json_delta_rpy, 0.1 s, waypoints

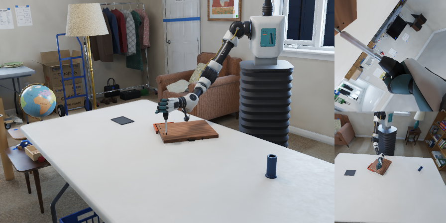R 496 -641 180, 3 -100 -1, 100 3 4, 0, tips 35 64 102, 20 38 68, 5 37 68, -9 34 62, -23 34 56. Base. Camera 2206 -254 692, -94 -17 -29, -17 98 -4

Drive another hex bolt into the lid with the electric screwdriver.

{"arm": {"position": {"x": 3.0, "y": -0.4, "z": 0.3}, "rotation": {"roll": 0.2, "pitch": 0.3, "yaw": 0.1}, "thumb": {"thumb_x": -0.5, "thumb_y": 1.5, "thumb_z": -1.0}, "index": {"index_x": 1.1, "index_y": 9.0, "index_z": -10.9}, "middle": {"middle_x": -0.3, "middle_y": 8.1, "middle_z": -11.0}, "ring": {"ring_x": -0.4, "ring_y": 8.9, "ring_z": -10.1}, "little": {"little_x": 0.0, "little_y": 8.2, "little_z": -4.7}}, "base": {"forward": 0.0, "left": 0.1, "turn_left": 0.0}}
